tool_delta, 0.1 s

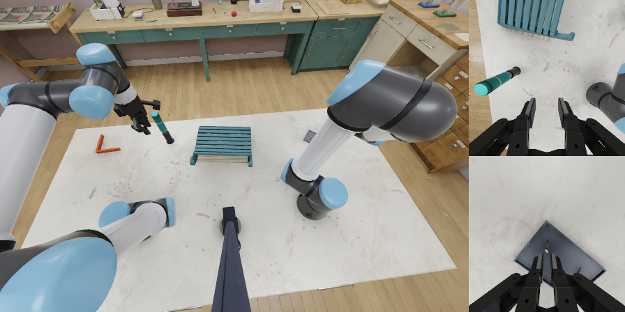R 549 804 582, 1 100 -5, -99 1 -10, 11. L -359 518 436, 0 100 0, 21 0 -98, 36. Camera 847, 0 87 50, 100 0 0

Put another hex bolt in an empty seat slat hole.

R500501508500500499500 L500500500
